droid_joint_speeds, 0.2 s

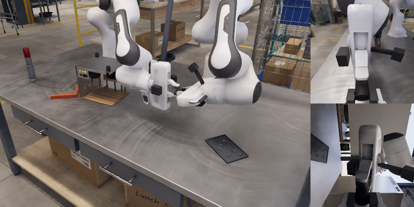R joints 56 51 -1 81 133 55 -57, 459 374 955, -4 100 1, 0 -1 100, 19. L joints -27 15 -4 135 56 92 25, 459 403 956, 0 -96 -27, -100 0 0, 19. Camera 1266 853 1408, -71 -51 -48, -58 81 0

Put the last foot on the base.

[0.00, 0.00, 0.00, 0.00, 0.00, 0.00, 0.00, 1.00, 0.00, -0.01, 0.00, 0.00, 0.00, 0.00, 0.01, 0.53]
